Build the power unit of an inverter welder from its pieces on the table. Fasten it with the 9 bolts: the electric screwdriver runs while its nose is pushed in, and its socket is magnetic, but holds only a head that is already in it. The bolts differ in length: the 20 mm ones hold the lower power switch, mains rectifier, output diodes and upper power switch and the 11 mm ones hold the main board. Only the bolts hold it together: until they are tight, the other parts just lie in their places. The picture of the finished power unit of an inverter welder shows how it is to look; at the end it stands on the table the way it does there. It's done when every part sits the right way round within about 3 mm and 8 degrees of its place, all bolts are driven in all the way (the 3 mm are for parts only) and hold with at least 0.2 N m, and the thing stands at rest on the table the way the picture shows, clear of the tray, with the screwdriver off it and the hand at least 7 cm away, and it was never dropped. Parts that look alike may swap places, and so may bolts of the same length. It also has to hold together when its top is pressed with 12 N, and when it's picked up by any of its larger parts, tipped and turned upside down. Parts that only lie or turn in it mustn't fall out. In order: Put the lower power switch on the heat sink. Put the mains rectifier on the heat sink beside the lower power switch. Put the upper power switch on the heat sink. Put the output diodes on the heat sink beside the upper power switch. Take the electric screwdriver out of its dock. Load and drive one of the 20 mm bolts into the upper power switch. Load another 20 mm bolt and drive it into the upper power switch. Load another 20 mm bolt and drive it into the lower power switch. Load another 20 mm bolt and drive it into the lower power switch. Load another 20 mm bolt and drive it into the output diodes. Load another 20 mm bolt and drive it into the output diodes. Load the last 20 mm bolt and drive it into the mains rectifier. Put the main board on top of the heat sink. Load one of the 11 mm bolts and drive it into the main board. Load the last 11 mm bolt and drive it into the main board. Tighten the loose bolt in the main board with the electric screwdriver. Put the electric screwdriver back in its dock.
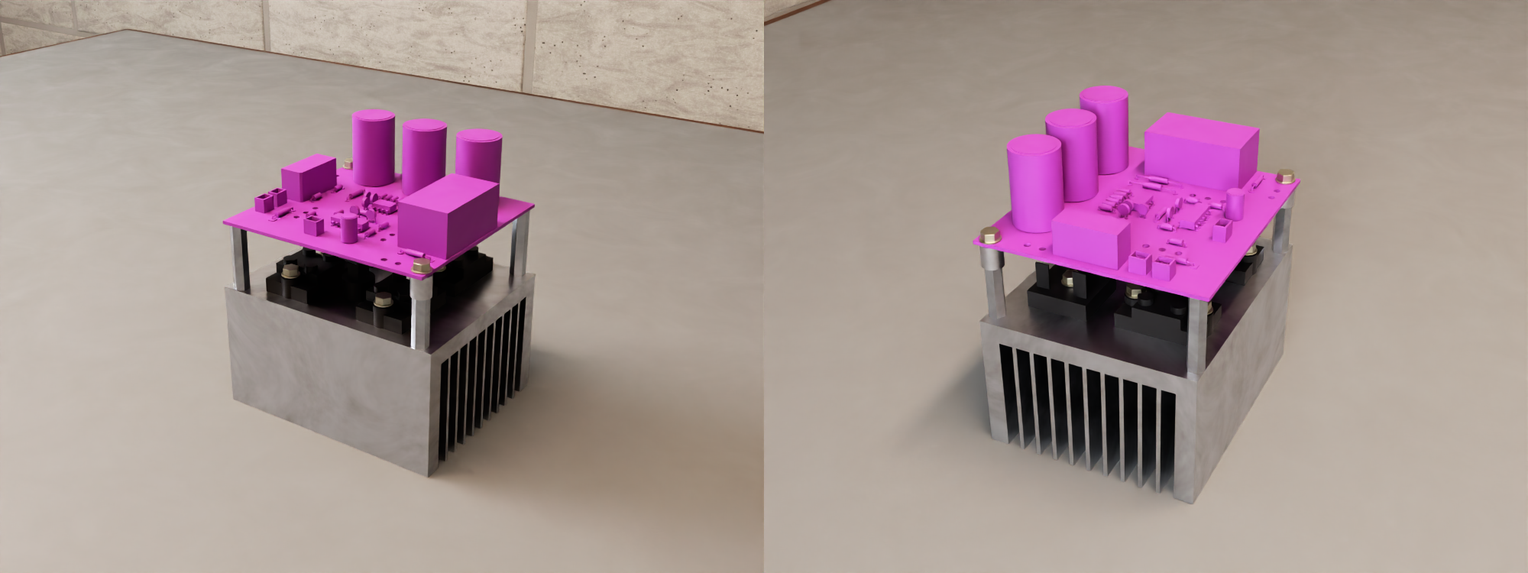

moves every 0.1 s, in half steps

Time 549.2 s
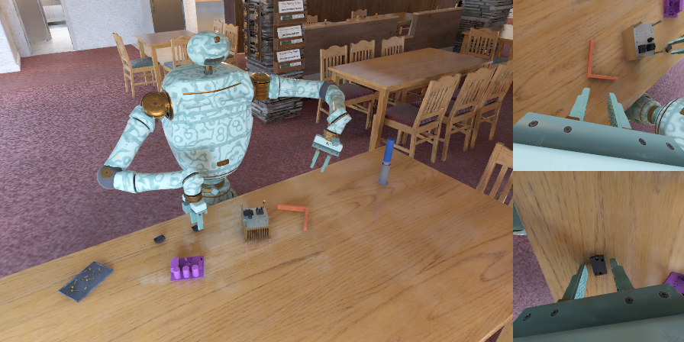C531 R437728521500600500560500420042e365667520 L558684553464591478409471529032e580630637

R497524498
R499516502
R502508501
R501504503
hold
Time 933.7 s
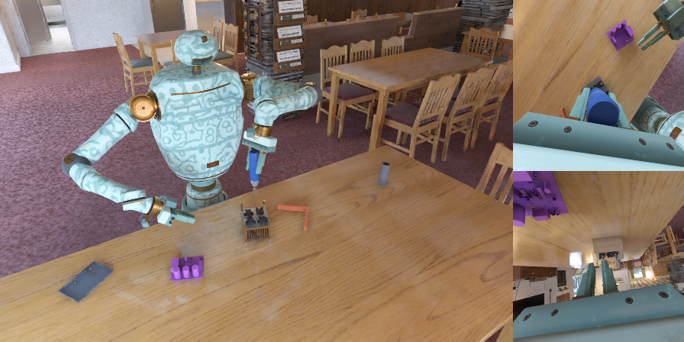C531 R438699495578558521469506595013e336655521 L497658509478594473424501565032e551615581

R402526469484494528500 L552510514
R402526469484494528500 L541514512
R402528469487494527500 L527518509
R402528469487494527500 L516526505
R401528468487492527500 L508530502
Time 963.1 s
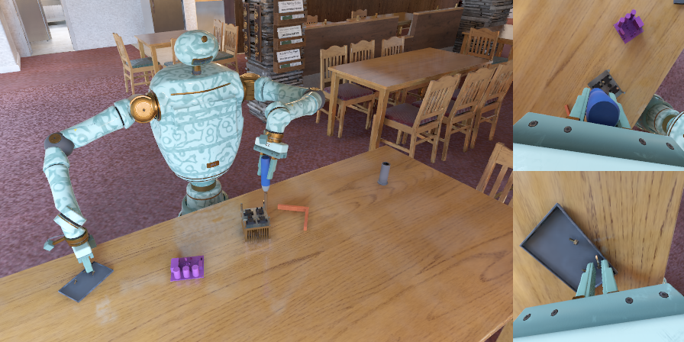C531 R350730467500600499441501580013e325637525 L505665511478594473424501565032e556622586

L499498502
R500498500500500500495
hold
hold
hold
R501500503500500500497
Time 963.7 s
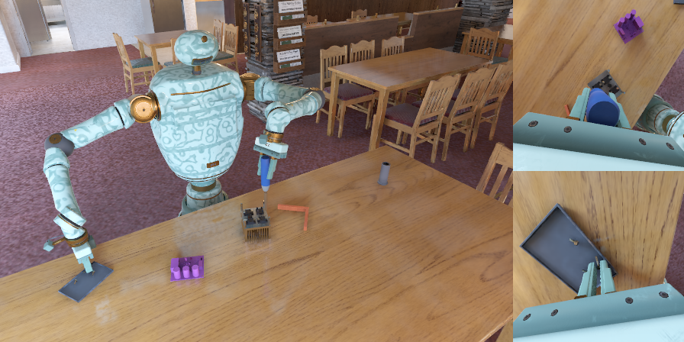C531 R350730467500600499441501580008e325637525 L505665511478594473424501565032e556622586

R501500503500500500505
R499500502
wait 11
R498498499
R499498497
R500500493
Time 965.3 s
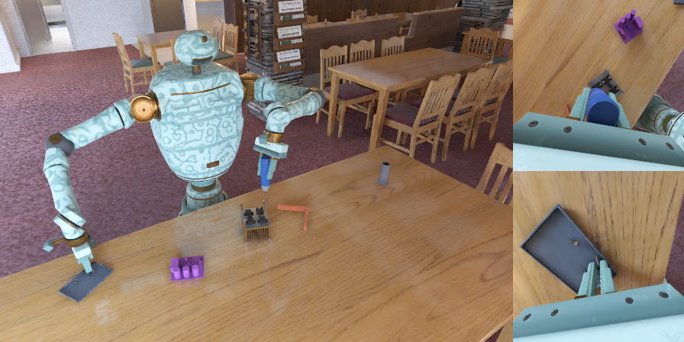C531 R350730467500600500441501580009e325638525 L505665511478594473424501565032e556622586

R499500490
R498498487
R496498486
R496498486
R496500486
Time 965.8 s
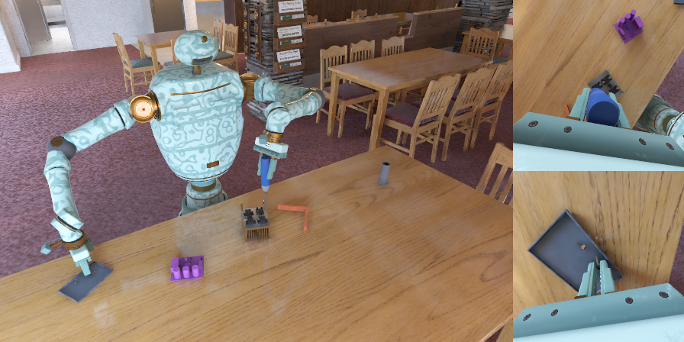C531 R349730464500600500441500580009e327640524 L505665511478594473424501565032e556622586

R498500487
R499498490
R500498493
R498500496
R498500499
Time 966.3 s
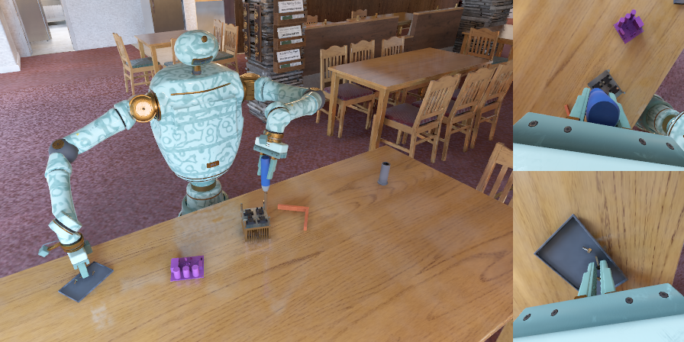C531 R349730461500600500441500580009e328642523 L505665511478594473424501565032e556622586

R498498499500500500514
R500498500500500500504
hold
hold
hold
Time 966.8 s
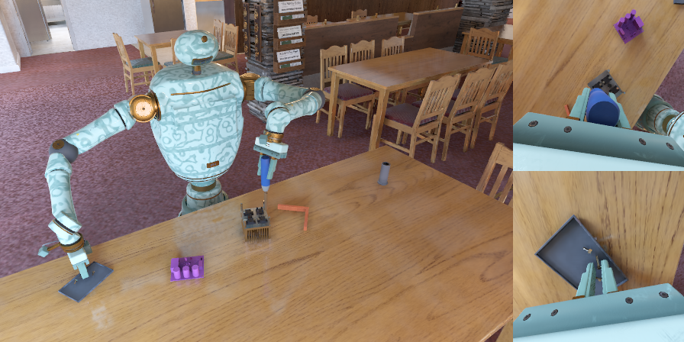C531 R349730461500600500441500580013e328643523 L505665511478594473424501565032e556622586

R497496498
R493490496
R489482491
R485476489
R484474488
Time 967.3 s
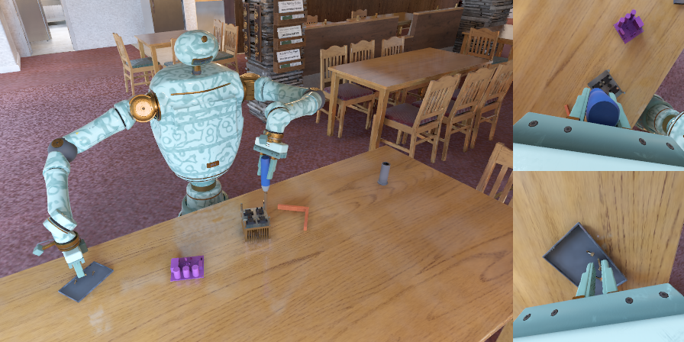C531 R346726459500600500441501580013e328641523 L505665511478594473424501565032e556622586

R484476488
R489482491
R493488496
hold
hold
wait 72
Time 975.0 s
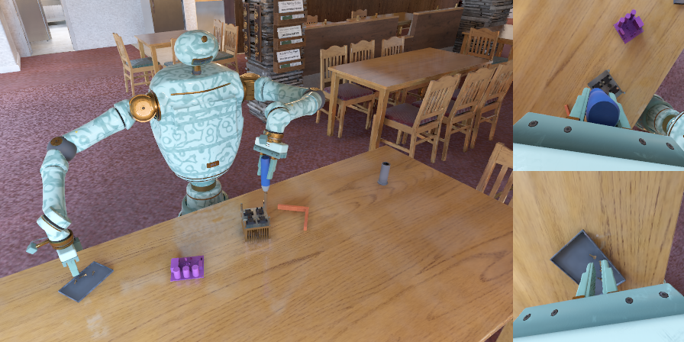C531 R344723457500600500441500580013e327640522 L505665511478594473424501565032e556622586

R498498499500500500497
R499500502498500503500
R502504504494502506500
R505510507490504513500
R505512507486506520500
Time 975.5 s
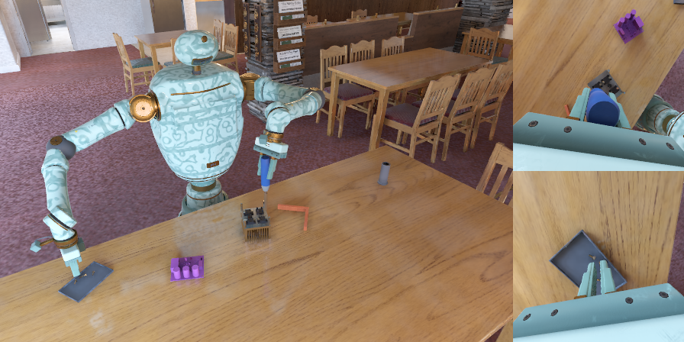C531 R345724458493600495442500582009e327639523 L505665511478594473424501565032e556622586

R507516508485506522500
R508516507485506519500
R506518506489504515500
R502516504493502508500
R501514503498502503500
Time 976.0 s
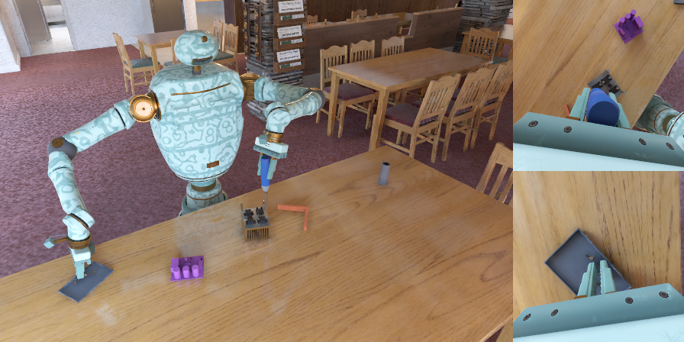C531 R346729459480597486445501584009e327641523 L505665511478594473424501565032e556622586

R501510503
R501508503
hold
hold
R500500500500500500491
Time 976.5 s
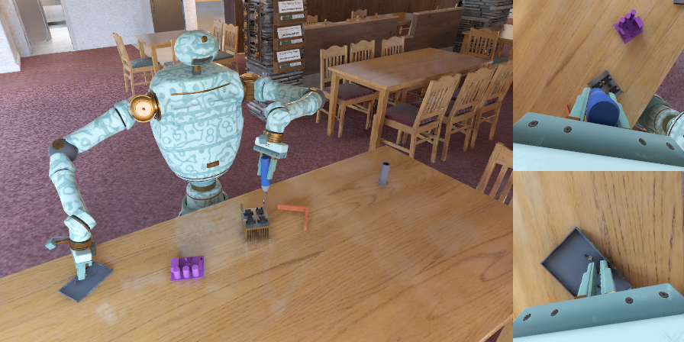C531 R346730459480597486446501584007e328642523 L505665511478594473424501565032e556622586

hold
hold
hold
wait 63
R497494501 L491492499
R500486500 L481488496
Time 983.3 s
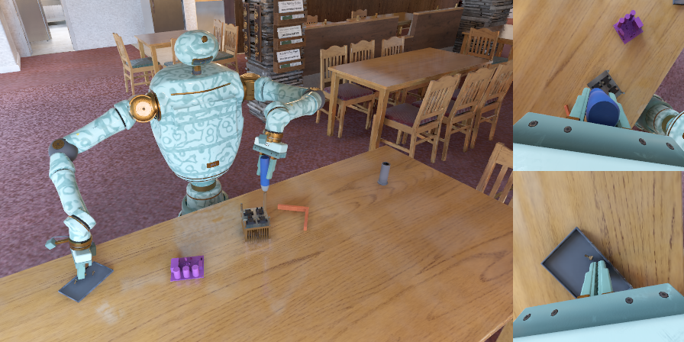C531 R346730459480597486446501584003e328642523 L504664511478594473424501565032e555622586

R503472502 L463478492
R512462507500500496500 L449472489
R530460512503502490500 L435466485
R549464519505504482500 L428462484499500502500
R573470526508504474500 L425462482
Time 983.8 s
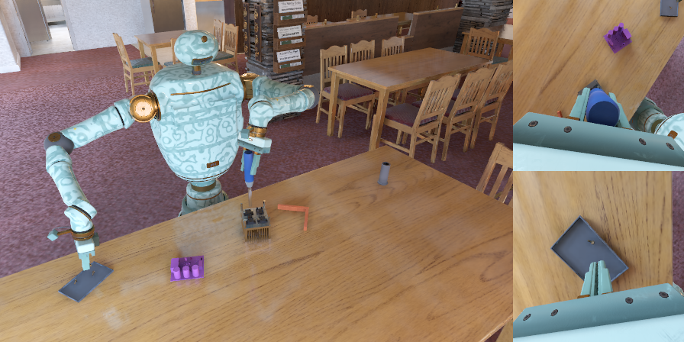C531 R353721462488599489447503585003e325636524 L489657507478594473424500564032e548616577

R589476533509506468500 L428462481
R599478536510506467500 L431464483
R603478538511506465500 L436468486
R604478539511506465500 L452474491
R604478536511506465500 L471482495
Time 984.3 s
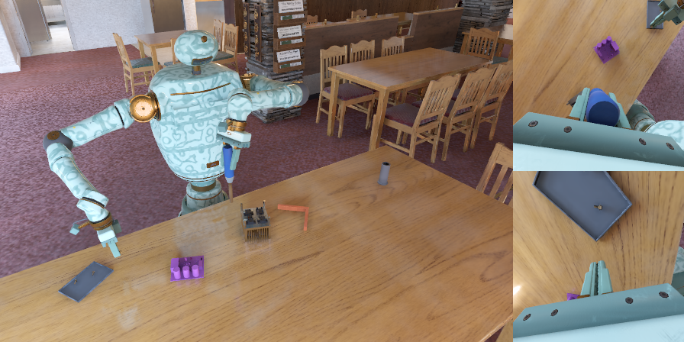C531 R379715471517599497454510588003e325635524 L473650503478594473424501564032e537609568

R604478536513506466500 L487490499
R604476536513506466500
R603476538515506465500
R603474538515506465500
R603476538514506467500 L499496502
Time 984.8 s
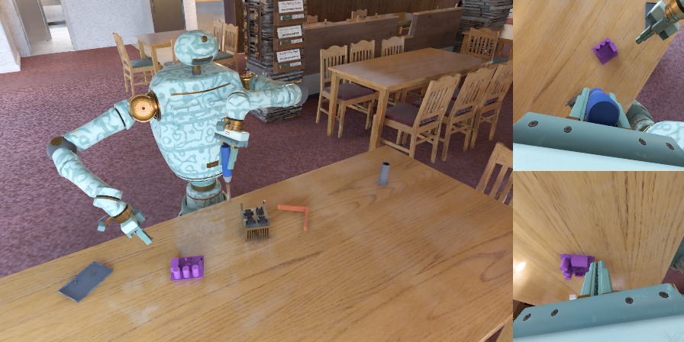C531 R406710481545589507462512592003e327640522 L472649503478594473424500565032e536609568

R601474537513506466500
R601474537514506467500
R599474536514506467500
R601474537514504467500
R598474538516504468500
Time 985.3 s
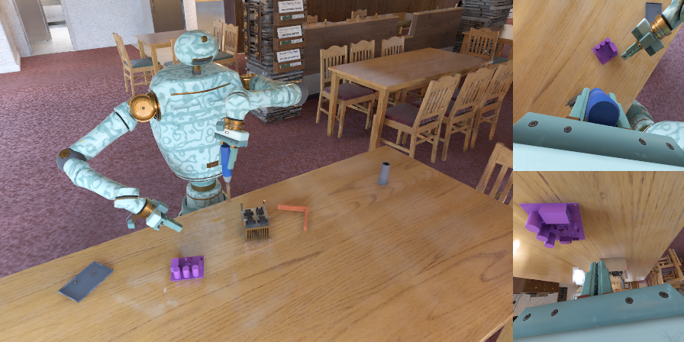C531 R432703490569571515469509595003e333651521 L472649503478594473424500565032e535608568

R597474540516504468500
R595474539517504466500
R596474537517502466500
R597474535518502469500
R592476532515502474500
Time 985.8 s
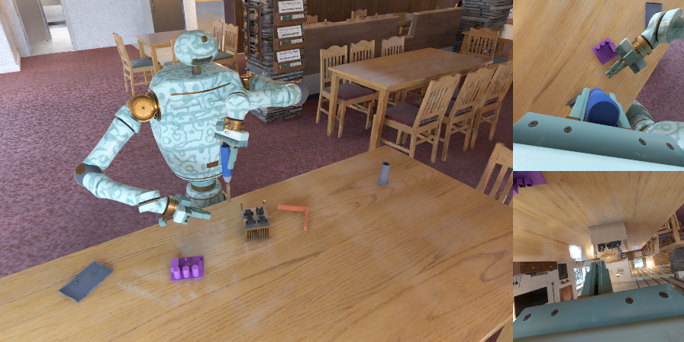C531 R457697500586545523473502596003e344665521 L472649503478594473424500564032e535608568

R583482532510504478500
R568490525506502485500
R556498518505502491500
R539502513
R523502508
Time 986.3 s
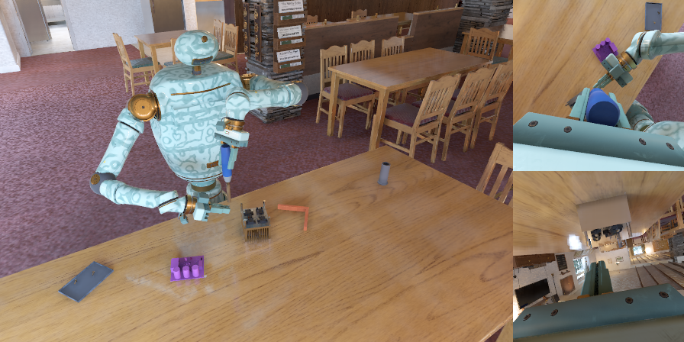C531 R472696505590536524475499597003e356674521 L472649503478594473424500565032e535609568

R510502506
R503500502
hold
hold
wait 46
L501502503
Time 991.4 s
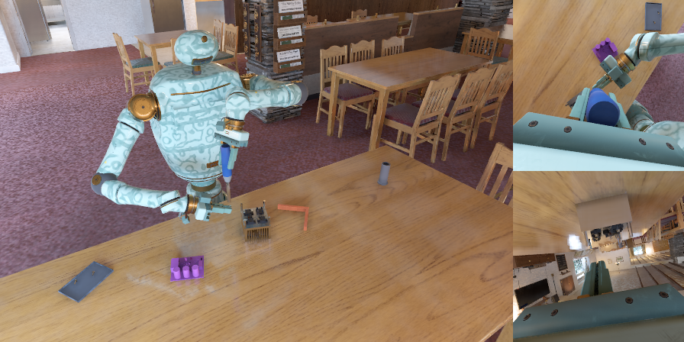C531 R473696505590536524475500597003e357674521 L472649503478594473424500565032e535609568

L502506504
L504514505
L504516505
L502518504
L501514503
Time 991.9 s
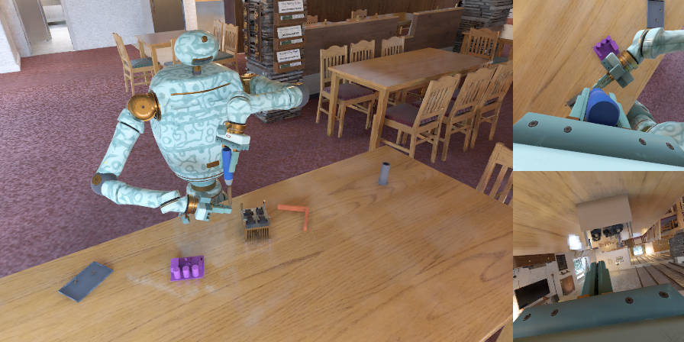C531 R473696505590536524475500597003e357674521 L473653503478594473424500564032e537611568

L499512502
L499510502
L501510503
R500494500499500497500 L501510503
L501508503
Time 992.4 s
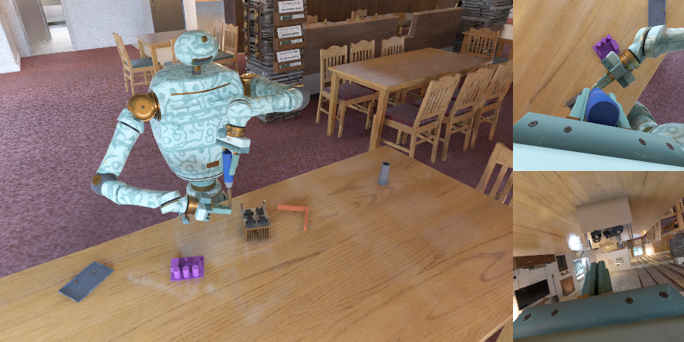C531 R473697505590536524475500597002e357675521 L473655504477593473424500564032e537613568

L500508500
L499504502
hold
hold
hold
L500500500
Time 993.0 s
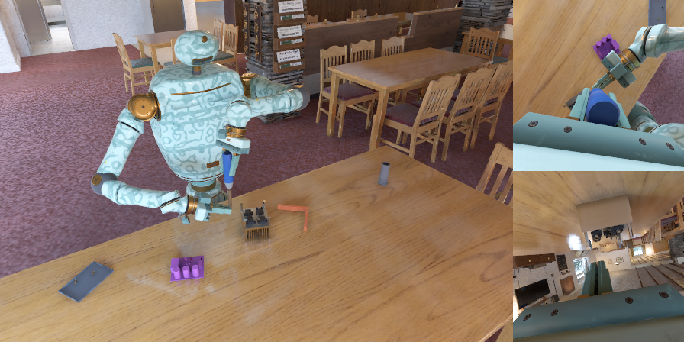C531 R473696505590536523475500597003e357675521 L473656504478594473424500564032e537613568

L500496500
L499494502
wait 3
R499498502
hold
hold
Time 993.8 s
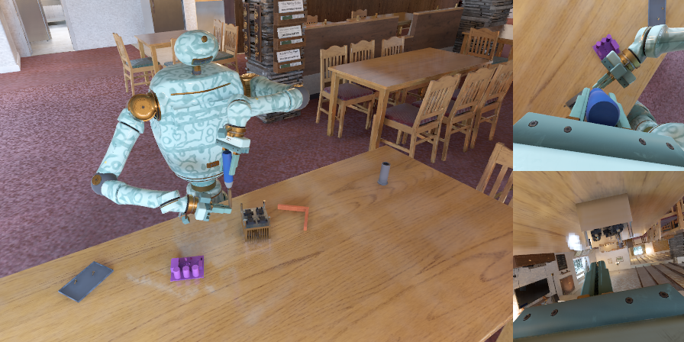C531 R473696505590536523475500597003e357675521 L473655503478594473424500565032e537612568

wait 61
R499498502500500500514
R499498502500500500510
R499500502
hold
R497500501 L501496503
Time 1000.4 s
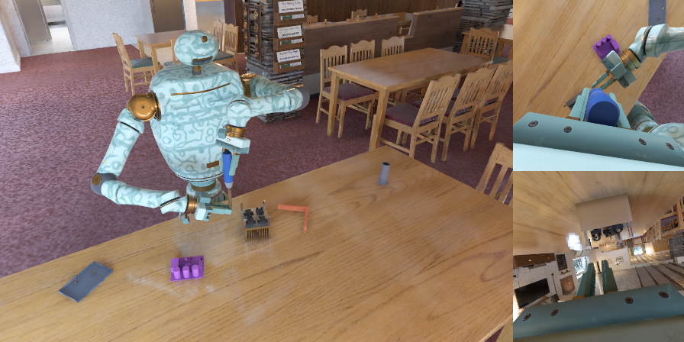C531 R473696505590536524475500597013e357675521 L473656503478594473424500565032e537613568

R493496500 L502494504
R483492497 L508492507
R472488493 L516494516
R462488490497498501500 L527496525
R454492483490494506500 L539500532
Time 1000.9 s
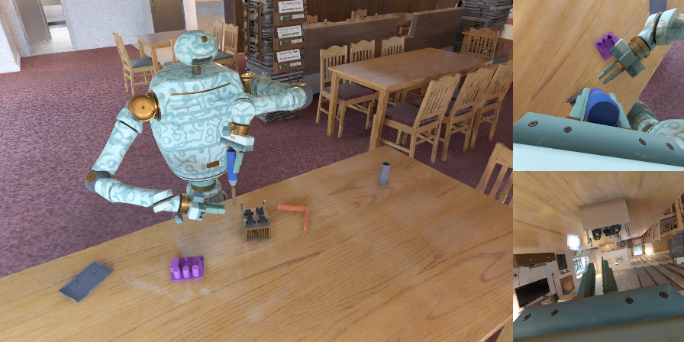C531 R467694503590537524474501597013e352672521 L477655507478594473424501564032e541612571

R452500475479488513500 L546504536
R453512466466482520500 L550508538
R454524460456476525500e498474480 L550508538
R452530454449472528500 L549508540
R453532453448468530525 L547508539
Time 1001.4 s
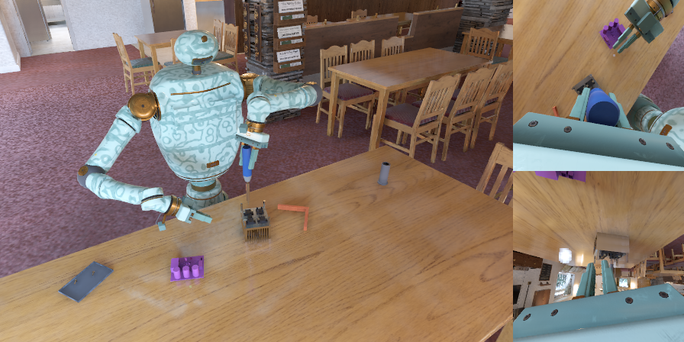C531 R454699493575562522453527584015e349664517 L490657517478594473424501564032e552615582

R452532452450464531500 L545508538
R452532452453460533500 L541508533
R450530451455458534500 L534514529
R451528449458456536500 L525520521
R450528451462454538500 L514528512
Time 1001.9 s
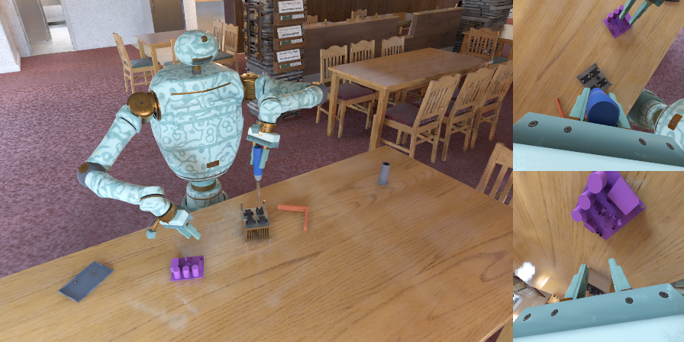C531 R442707480545588514418535546038e354659510 L499662524478594473424500565032e559618592

R450528451466450538500 L504530505
R450528451471448539500 L501530503
R452526452474450538500 L499524502
R456524456477454535500 L499518502
R462520462482460531500 L499510502
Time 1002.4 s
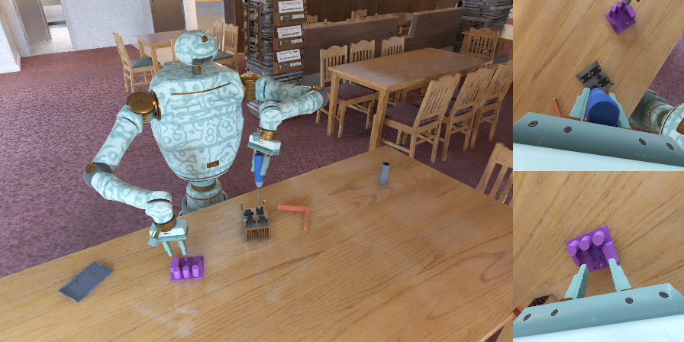C531 R429714467510599504401510499038e362656505 L499669524478594473424500565032e559623593

R472514472489470524500
R481508485492480514500
R492502493496490507500
R498500499498498503500
hold
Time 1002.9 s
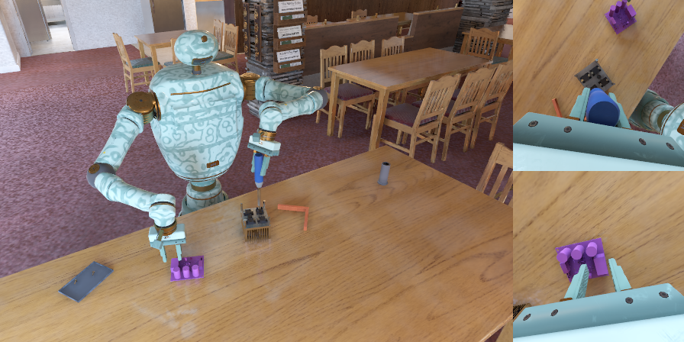C531 R426715464500600500401500487038e365656504 L499669524478594473424500565032e560623593

hold
hold
hold
hold
R499500502
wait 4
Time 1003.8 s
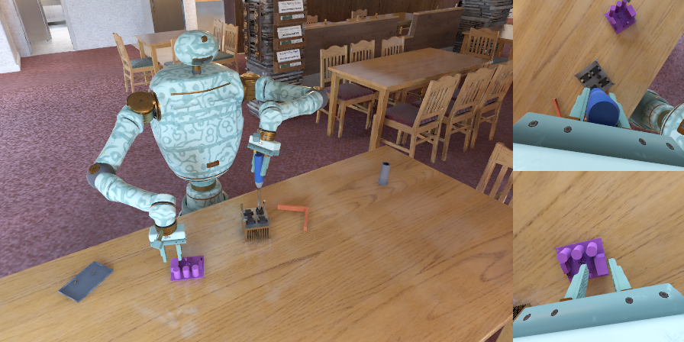C531 R426716464500600500401500487038e365656504 L499669524478594473424500565032e560623593

hold
hold
hold
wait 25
L501498503
L501500503
